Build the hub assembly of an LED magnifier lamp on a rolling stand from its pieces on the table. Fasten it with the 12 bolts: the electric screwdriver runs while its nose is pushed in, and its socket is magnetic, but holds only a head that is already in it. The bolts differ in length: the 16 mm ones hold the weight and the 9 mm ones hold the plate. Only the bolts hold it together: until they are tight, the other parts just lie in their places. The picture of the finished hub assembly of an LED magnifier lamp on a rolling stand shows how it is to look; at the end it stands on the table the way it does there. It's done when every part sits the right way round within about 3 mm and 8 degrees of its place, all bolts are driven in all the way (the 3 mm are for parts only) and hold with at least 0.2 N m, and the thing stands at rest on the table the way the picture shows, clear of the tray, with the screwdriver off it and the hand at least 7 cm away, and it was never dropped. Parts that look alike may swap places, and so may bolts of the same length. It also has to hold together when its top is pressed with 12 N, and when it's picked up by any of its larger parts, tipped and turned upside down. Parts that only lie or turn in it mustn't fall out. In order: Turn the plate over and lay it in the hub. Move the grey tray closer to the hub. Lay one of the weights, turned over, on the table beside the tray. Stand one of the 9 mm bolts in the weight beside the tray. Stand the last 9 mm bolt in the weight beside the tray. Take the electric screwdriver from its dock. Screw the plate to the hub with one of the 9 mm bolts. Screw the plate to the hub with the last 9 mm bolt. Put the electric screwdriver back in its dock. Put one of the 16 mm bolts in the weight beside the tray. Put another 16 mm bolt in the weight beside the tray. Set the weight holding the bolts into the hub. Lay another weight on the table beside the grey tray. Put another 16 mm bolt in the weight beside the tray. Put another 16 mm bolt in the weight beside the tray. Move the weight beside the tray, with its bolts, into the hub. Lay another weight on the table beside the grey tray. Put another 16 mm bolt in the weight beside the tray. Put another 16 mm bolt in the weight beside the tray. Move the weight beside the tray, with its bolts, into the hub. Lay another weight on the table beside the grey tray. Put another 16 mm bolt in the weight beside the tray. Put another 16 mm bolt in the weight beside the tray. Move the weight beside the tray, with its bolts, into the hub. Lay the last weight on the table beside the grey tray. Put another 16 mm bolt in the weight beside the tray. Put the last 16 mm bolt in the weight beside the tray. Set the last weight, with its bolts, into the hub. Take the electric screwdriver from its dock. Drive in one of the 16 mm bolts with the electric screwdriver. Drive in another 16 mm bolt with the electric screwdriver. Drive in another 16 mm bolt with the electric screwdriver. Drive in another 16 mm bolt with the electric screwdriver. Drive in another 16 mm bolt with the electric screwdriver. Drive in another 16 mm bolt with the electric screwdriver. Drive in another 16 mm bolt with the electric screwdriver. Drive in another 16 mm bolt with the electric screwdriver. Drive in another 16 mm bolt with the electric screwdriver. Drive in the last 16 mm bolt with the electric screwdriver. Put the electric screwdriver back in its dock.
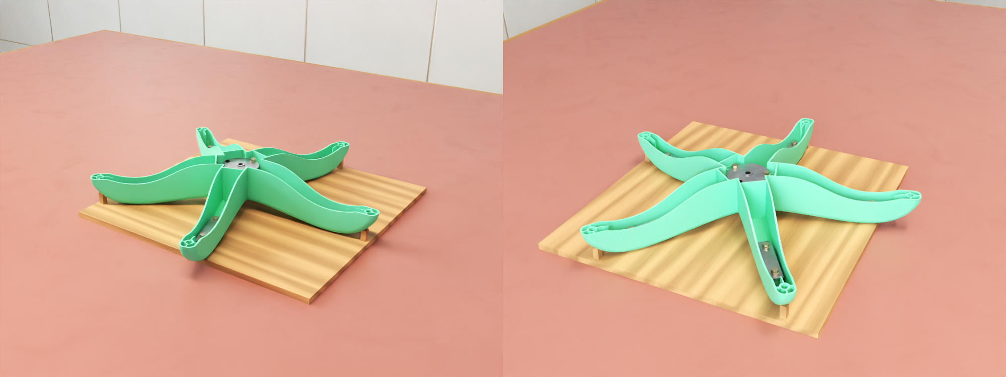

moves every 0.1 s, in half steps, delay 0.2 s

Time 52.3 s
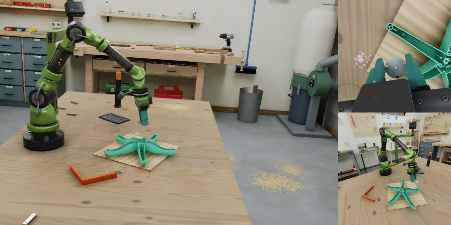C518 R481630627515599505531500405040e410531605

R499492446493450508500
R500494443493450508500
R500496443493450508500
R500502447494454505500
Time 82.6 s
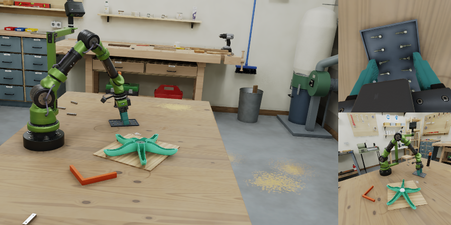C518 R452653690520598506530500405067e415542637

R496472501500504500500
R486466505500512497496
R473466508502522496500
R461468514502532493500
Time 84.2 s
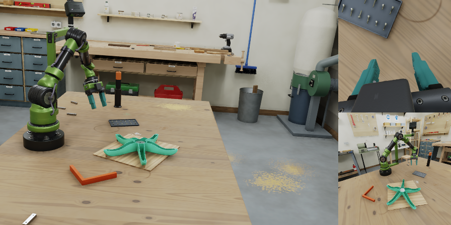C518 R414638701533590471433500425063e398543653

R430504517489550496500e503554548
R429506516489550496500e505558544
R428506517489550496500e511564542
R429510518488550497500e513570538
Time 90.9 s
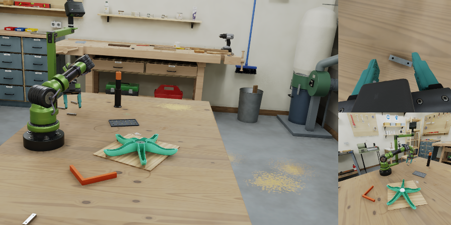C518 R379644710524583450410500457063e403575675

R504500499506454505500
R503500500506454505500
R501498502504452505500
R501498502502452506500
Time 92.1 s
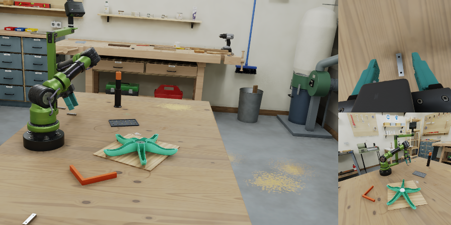C518 R379644711541591500499501400063e412565665

R496500498499452508500
R496500498498454507500
R496500498498454507500
R496500498498452507500e529504476
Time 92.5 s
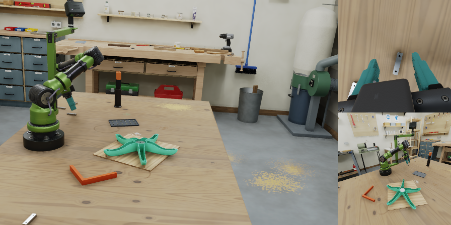C518 R379644711534593513535500406063e417563660

R498500497496452505500
R496500495495452504500
R495502496494454505500
R495500496494454505500e526510481
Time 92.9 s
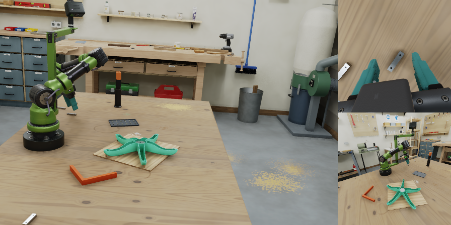C518 R378644710524595521567500425063e422563655

R495500494494452505500
R496500495495452504500
R496500495495452504500
R498506494494456502500
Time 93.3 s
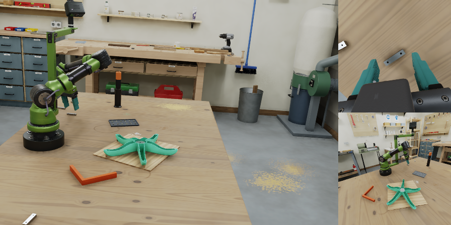C518 R377644709512596523589500454063e427564650

R498510494494462502500e514514495
R499516496496470501500
R498522497497480500500
R499522498497490500500
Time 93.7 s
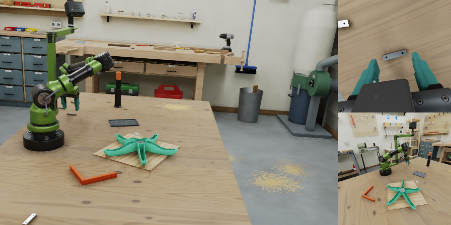C518 R376645708503598522599500485063e431566647

R500516500
R500510500
hold
hold
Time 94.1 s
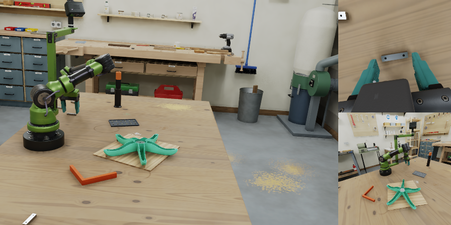C518 R376649707502598521600500492063e432568648

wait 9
R500502500
R500506500
R500510500
R501514502500502500500
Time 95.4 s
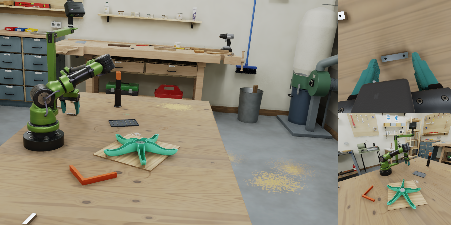C518 R376650707502598521600500491063e432568648

R500512500
R500510500
hold
R500502500
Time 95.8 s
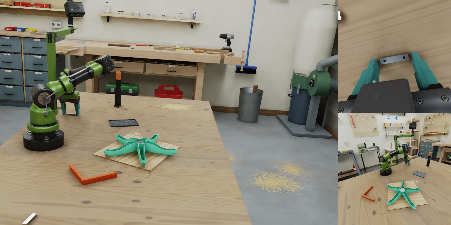C518 R376652707502598521600500490063e432569649

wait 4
R500500500500500500460
R500500500500500500460
R500500500500500500460
hold
hold
R500500500500500500460
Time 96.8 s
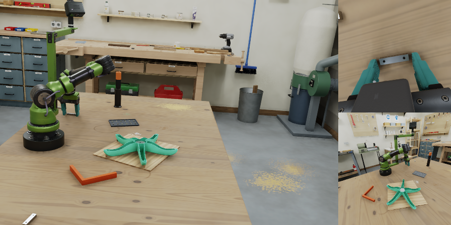C518 R376653707502598521600500490063e432570649

R500500500500500500490
R500500500500500500490
R500500500500500500490
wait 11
R500498500
R500492500
R501484502
R506474501e503492490
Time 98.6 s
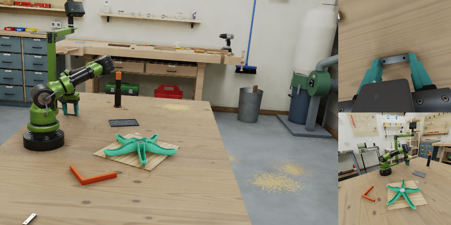C518 R376653707502598520600500490051e432570649

R514468499496498501500
R532466499488496501500
R550468497481494502500
R568474494474492502500e507490480
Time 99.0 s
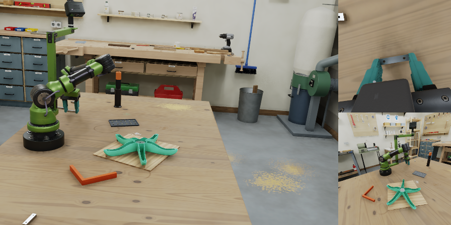C518 R379647707501598518600500492051e432567646

R581480492470490500500
R589486488469490498500
R590488483469490498500e496492498
R587490480469490498500
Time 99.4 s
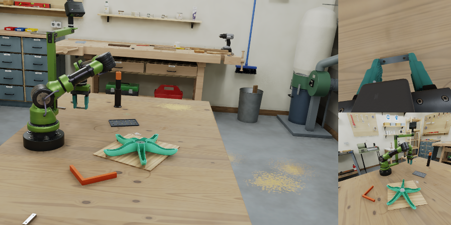C518 R392642706500600501600500497051e433565642

R585494476469490498500
R584494472470490497500
R581494464470490497500e492496509
R577496460470490497500
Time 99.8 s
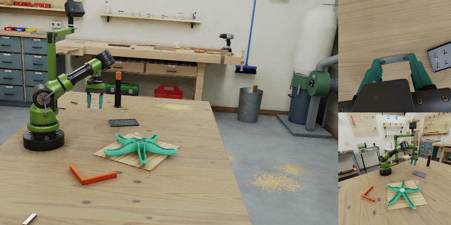C518 R412640702501597477600500504051e432563643

R576498455469488496500
R573498450471488494500
R572500446471490494500
R570502443471490494500
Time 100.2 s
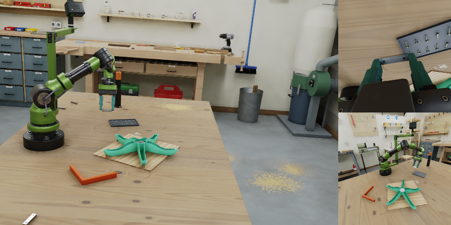C518 R429639693505590456599500512051e430561645

R567504440471490494500e501506504
R567506440471490494500
R568510444471490494500
R570510447472490493500
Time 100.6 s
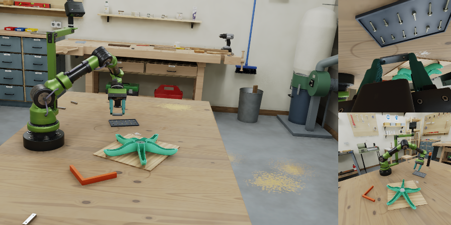C518 R445639680512577438598500519051e429561646

R571512452474492492500
R566518461477492492500
R556526471482494493500
R538530481489496496500e515534506
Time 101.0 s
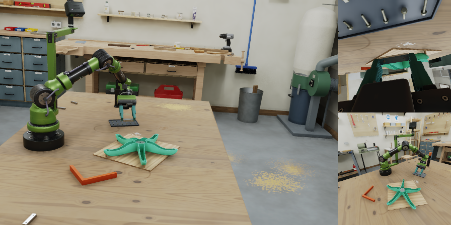C518 R460641668520562424597500526051e429565649

R523530488493496498500
R511526494
R502520499
R498510501
